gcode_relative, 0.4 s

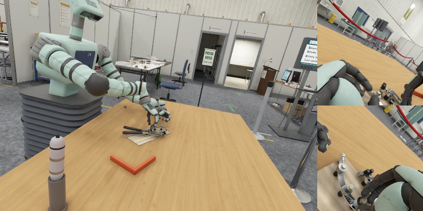R 562 -58 52, 0 0 -100, 91 -42 -1, 12, tips 12 28 104, 20 53 105, 5 52 105. L 598 30 53, -25 -95 -18, -97 25 0, 5, tips 15 -27 91, 15 -52 92, 6 -36 62. Base. Camera 739 -945 449, -16 94 -30, 97 21 14

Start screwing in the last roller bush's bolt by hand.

T1 G91 G1 X-0.4 Y0.5 Z13.2 A0.0 B0.0 C0.0 S12.8
T1 M100 (middle) 0.5 1.2 0.4
T2 G91 G1 X0.0 Y0.0 Z0.0 A0.0 B0.0 C0.0 S5.0
